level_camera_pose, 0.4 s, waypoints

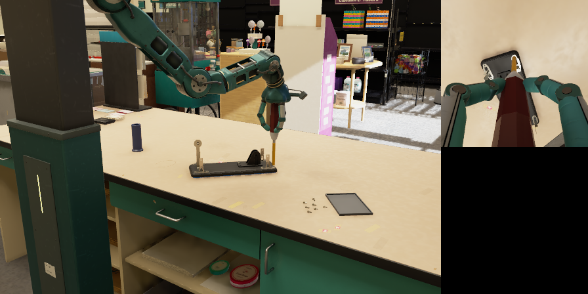R 183 377 1502, -5 100 1, -62 -2 -79, 24, tips 0 -21 151, 18 11 151, -16 9 151. Base. Camera 543, 0 28 96, 100 1 0
R546594625495600501438498421024t500500500i500500500m500500500 B500500500

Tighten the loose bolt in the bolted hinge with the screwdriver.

R546595625495600501438498421009t499526486i482476485m517479487
